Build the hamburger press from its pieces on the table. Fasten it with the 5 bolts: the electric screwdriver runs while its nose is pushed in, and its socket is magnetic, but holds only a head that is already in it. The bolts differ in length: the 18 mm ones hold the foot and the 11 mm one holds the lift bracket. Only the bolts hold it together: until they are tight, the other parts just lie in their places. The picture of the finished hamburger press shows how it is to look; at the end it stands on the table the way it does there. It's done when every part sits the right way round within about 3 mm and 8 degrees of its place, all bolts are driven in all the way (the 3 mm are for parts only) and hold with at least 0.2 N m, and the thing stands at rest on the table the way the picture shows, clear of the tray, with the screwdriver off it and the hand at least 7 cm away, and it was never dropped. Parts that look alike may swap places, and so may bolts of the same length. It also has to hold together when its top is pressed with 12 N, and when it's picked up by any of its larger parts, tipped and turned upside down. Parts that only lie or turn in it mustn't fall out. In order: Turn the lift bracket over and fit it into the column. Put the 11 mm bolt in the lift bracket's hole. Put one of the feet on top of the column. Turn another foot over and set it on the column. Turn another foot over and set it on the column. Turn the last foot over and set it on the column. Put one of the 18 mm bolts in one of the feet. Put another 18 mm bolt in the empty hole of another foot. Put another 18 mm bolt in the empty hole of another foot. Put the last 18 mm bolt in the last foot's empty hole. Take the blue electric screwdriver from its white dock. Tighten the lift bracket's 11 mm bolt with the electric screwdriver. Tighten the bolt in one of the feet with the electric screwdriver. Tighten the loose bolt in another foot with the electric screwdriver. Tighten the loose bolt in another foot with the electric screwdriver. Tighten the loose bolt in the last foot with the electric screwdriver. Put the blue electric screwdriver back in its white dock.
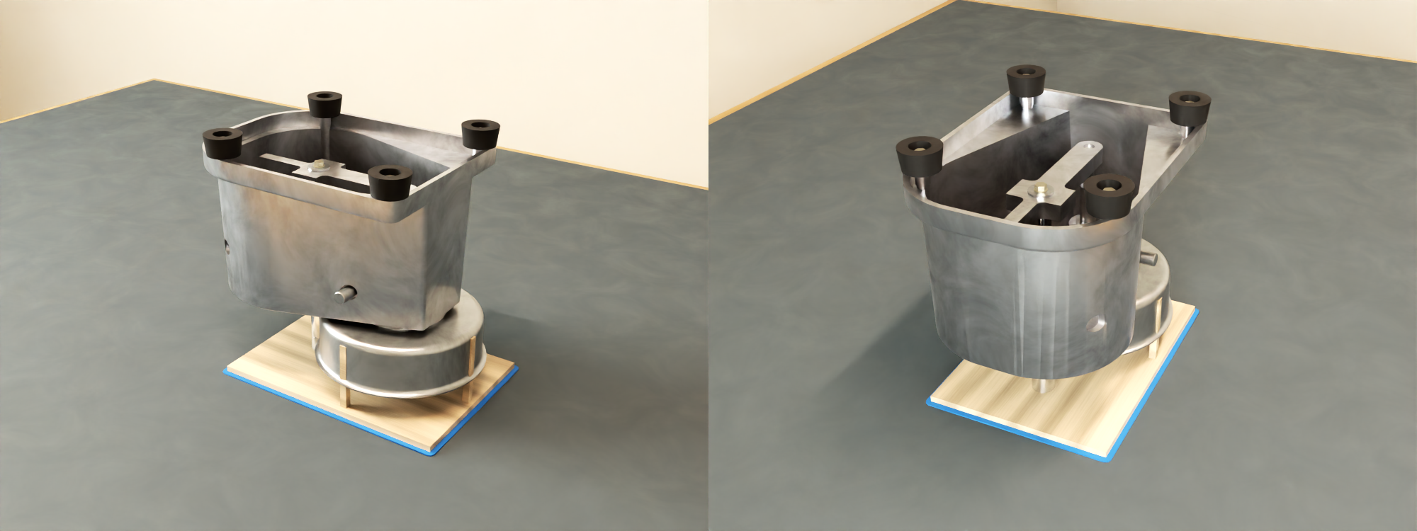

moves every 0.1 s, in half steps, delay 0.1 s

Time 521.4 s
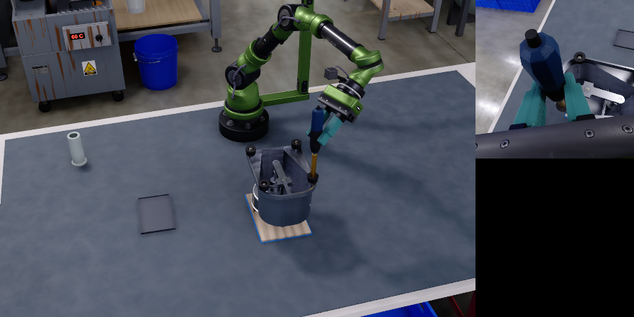C538 R543721547440563450436500576027e537686643

hold
hold
Re493500494
hold
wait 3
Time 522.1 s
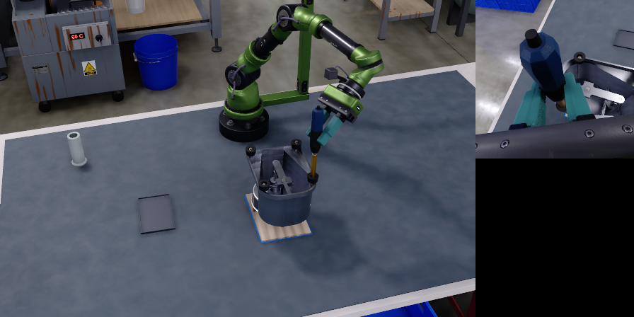C538 R543721547440563450436500576027e536686642

hold
hold
hold
hold
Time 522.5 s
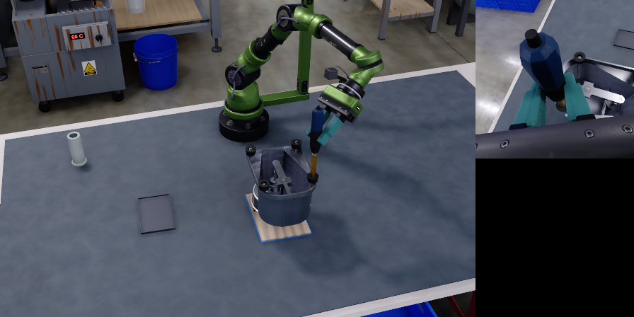C538 R543721547440563450436500577027e536686642

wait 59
R500510500
R500496500
R500478502
R498462508
R497442520500504500500
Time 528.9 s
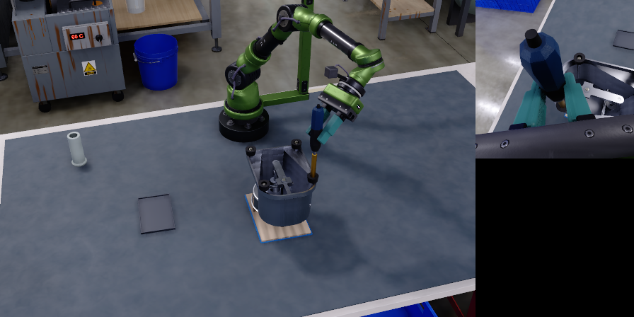C538 R543720547440563450436500577027e536686642

R487446544500508500500
R479456569500508500500
R477472585500510500500
R479484594500512500500
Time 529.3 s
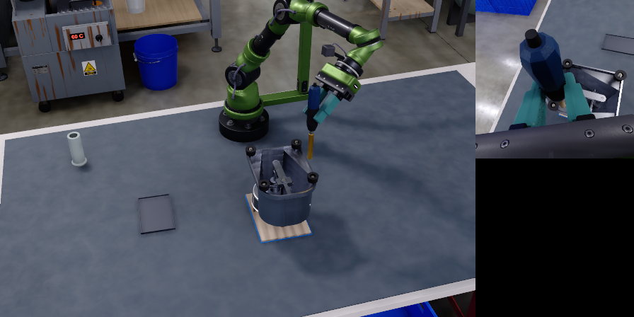C538 R540709557439563452439500579027e532681648

R479496594500512500500
R480506590500512500500
R482518580500510500500
R484526564500508500500
